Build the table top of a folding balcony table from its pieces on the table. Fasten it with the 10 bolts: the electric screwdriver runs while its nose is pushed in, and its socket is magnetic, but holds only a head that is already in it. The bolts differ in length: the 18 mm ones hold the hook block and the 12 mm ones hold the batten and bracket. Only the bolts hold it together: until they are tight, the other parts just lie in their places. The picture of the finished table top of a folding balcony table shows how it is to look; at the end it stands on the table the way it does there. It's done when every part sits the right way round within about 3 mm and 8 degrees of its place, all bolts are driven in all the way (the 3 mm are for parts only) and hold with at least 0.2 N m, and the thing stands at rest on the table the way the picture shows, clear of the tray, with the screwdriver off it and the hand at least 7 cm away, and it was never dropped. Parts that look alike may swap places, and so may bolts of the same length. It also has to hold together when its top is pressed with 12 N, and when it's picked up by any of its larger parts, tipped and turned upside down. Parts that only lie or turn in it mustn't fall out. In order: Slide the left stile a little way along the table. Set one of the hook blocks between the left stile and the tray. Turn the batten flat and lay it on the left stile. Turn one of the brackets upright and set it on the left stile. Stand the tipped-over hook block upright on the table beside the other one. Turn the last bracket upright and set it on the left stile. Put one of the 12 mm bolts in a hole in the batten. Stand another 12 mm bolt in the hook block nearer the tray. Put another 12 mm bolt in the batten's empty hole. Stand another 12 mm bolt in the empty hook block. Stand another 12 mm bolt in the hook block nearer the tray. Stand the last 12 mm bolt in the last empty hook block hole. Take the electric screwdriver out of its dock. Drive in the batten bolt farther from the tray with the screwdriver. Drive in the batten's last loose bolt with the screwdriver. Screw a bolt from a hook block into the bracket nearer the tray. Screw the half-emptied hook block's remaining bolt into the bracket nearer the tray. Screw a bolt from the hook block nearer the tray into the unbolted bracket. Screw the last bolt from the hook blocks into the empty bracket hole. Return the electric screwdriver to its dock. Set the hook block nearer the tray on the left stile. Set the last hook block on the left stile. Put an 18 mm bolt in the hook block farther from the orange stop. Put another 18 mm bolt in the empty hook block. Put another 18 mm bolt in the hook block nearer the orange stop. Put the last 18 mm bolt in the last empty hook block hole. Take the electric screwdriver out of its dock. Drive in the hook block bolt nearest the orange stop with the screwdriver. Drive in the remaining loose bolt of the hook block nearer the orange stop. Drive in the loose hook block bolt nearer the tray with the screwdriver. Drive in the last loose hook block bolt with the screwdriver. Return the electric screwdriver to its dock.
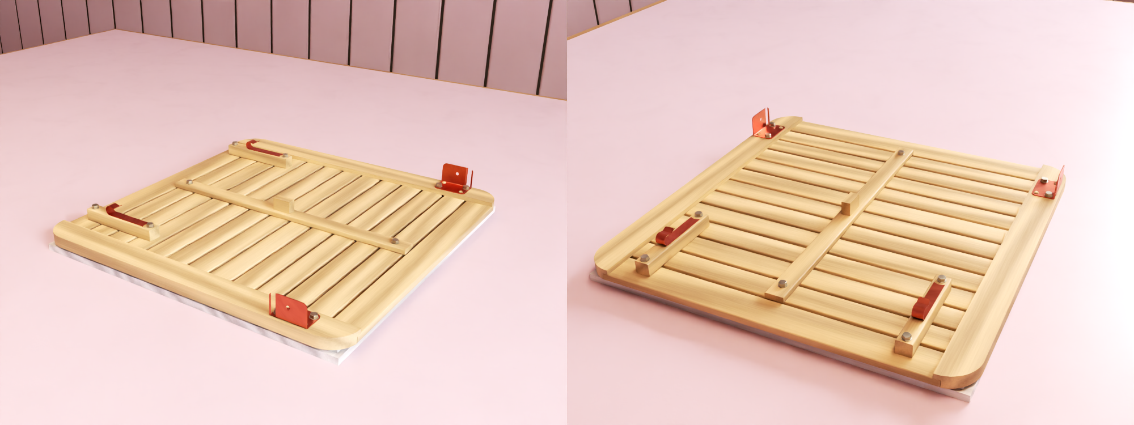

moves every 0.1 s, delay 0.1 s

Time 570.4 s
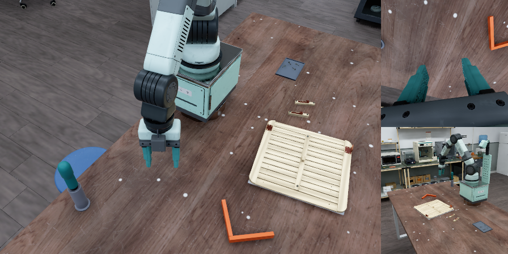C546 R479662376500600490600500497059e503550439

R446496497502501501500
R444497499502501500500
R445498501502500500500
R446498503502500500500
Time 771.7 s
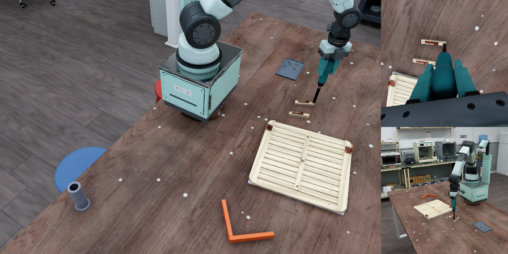C546 R629681496500600499599500515034e573563501

R500501500
R500502501
R500502500
R500503500
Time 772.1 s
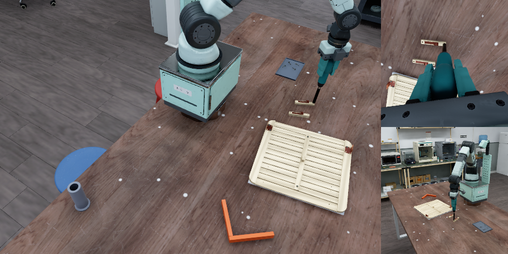C546 R629682496500600499599500515034e573563501

hold
R500504500
hold
R500504500
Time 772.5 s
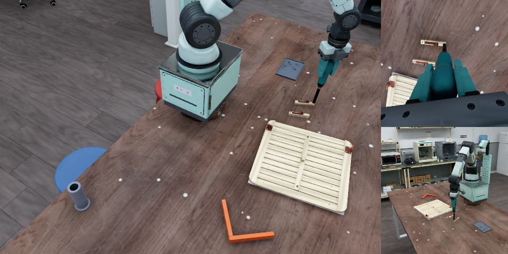C546 R629682496500600499599501515034e574564501

R500504500
R499504499
R499504500
hold
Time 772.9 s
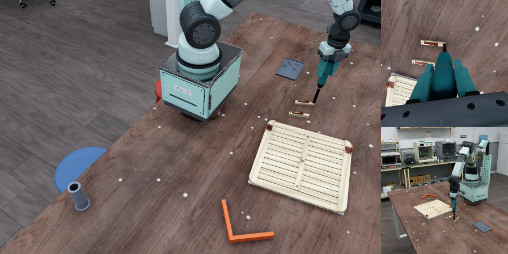C546 R629683496500600499599500515034e574564501

R499502500
R499496500
R499491500
R500488500
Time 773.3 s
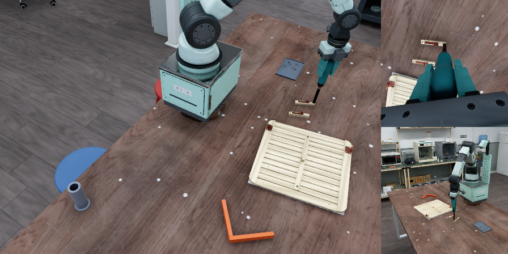C546 R629682496500600499599500515034e574563501

R501487500
R500492500
hold
hold
